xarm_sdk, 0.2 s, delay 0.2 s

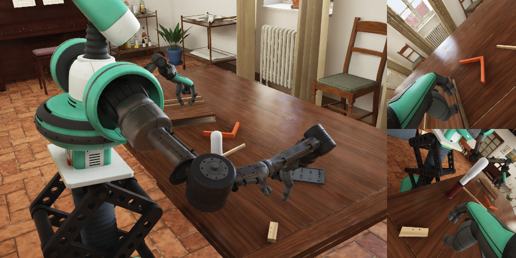R 399 -379 87, 1 1 -100, -32 95 1, 36, tips 15 22 124, 24 72 126, 7 73 125, -10 40 66, -21 39 60. L 502 321 129, -1 0 -100, -99 17 1, 23, tips 15 -27 124, 24 -66 125, 6 -66 125, -9 -40 66, -21 -39 60. Base. Camera -231 -1052 706, 44 80 -41, 86 -50 -4
right.set_servo_cartesian([399.3, -378.9, 87.1, 179.7, 1.0, -161.3])
right.set_gripper_position(318)
right.move_thumb(14.7, 21.6, 124.4)
right.move_index(24.0, 72.4, 125.7)
right.move_middle(6.5, 72.7, 125.4)
right.move_ring(-10.0, 40.1, 65.9)
right.move_little(-21.4, 39.0, 59.6)
left.set_servo_cartesian([501.7, 321.2, 129.3, 179.7, 0.1, -99.9])
left.set_gripper_position(208)
left.move_thumb(15.1, -27.4, 123.8)
left.move_index(23.9, -65.9, 125.0)
left.move_middle(6.4, -65.9, 125.2)
left.move_ring(-9.5, -40.2, 66.0)
left.move_little(-21.5, -39.2, 59.8)
base.move(0.0, 0.0, 0.0)

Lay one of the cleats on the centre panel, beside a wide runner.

right.set_servo_cartesian([374.1, -401.3, 72.3, 180.1, 0.2, -144.5])
right.set_gripper_position(316)
right.move_thumb(14.8, 22.2, 124.4)
right.move_index(23.9, 72.5, 125.7)
right.move_middle(6.5, 72.1, 125.3)
right.move_ring(-10.1, 40.0, 65.5)
right.move_little(-21.5, 39.3, 59.1)
left.set_servo_cartesian([501.7, 321.4, 129.4, 179.7, 0.0, -99.7])
left.set_gripper_position(211)
left.move_thumb(15.0, -27.6, 123.8)
left.move_ring(-9.5, -40.2, 66.1)
left.move_little(-21.4, -39.2, 59.9)
